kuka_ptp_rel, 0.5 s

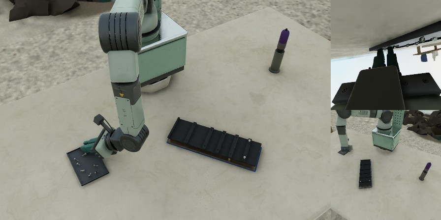R joints 34 71 3 102 -70 61 -6, 226 -377 21, -64 -54 -55, 65 -76 0, 10. Camera 944 -500 898, -59 36 -72, 53 85 -1

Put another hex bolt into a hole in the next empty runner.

PTP_REL {A1 -0.31, A2 -0.96, A3 0.20, A4 0.70, A5 0.46, A6 0.33, A7 -0.18}
GRIP(0.0)
